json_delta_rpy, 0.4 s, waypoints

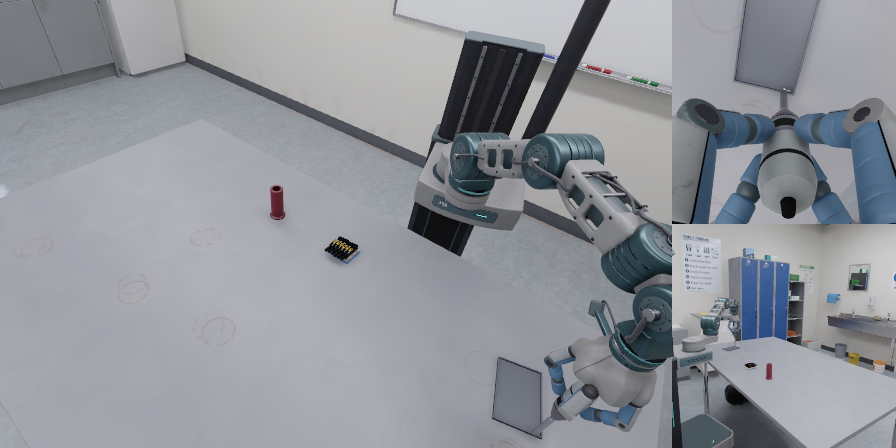R 665 294 165, 0 0 -100, 51 86 0, 26, tips 0 -23 155, 24 0 155, 0 22 154, -23 0 154. Base. Camera 1090 -16 785, -70 -24 -67, -39 92 7

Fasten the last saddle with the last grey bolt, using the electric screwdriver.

{"arm": {"position": {"x": -26.8, "y": -61.0, "z": -3.9}, "rotation": {"roll": 21.1, "pitch": -2.0, "yaw": -16.3}, "grip": 0.07, "thumb": {"thumb_x": 1.0, "thumb_y": 18.0, "thumb_z": -9.0}, "index": {"index_x": -35.9, "index_y": -4.0, "index_z": -24.9}, "middle": {"middle_x": 3.0, "middle_y": -29.0, "middle_z": -19.0}, "ring": {"ring_x": 33.0, "ring_y": -4.0, "ring_z": -23.0}}}
